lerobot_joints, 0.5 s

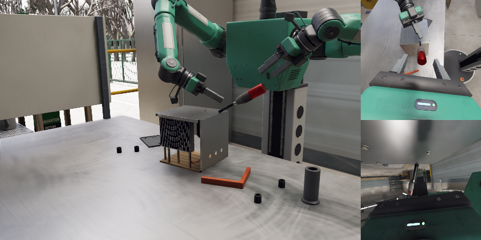R joints 119 1 -146 91 -146 -57 -132, 490 109 235, -51 70 -50, -79 -61 -5, 0. L joints 89 86 -79 125 -51 60 118, 452 283 338, 17 -75 -64, -98 -4 -21, 70. Torso joints 617. Camera 1343 865 438, -64 -73 -24, -75 67 -3
{"right_j1.pos": 119.3, "right_j2.pos": 1.0, "right_j3.pos": -145.9, "right_j4.pos": 90.7, "right_j5.pos": -146.0, "right_j6.pos": -56.9, "right_j7.pos": -131.8, "right_grip.pos": 0, "left_j1.pos": 88.9, "left_j2.pos": 86.5, "left_j3.pos": -79.2, "left_j4.pos": 124.6, "left_j5.pos": -50.9, "left_j6.pos": 59.9, "left_j7.pos": 117.8, "left_grip.pos": 64, "t1.pos": 617.3}

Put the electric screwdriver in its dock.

{"right_j1.pos": 119.2, "right_j2.pos": 1.0, "right_j3.pos": -146.0, "right_j4.pos": 90.6, "right_j5.pos": -146.0, "right_j6.pos": -56.9, "right_j7.pos": -131.7, "right_grip.pos": 0, "left_j1.pos": 82.7, "left_j2.pos": 91.3, "left_j3.pos": -83.4, "left_j4.pos": 124.7, "left_j5.pos": -41.9, "left_j6.pos": 50.2, "left_j7.pos": 104.6, "left_grip.pos": 64, "t1.pos": 617.3}
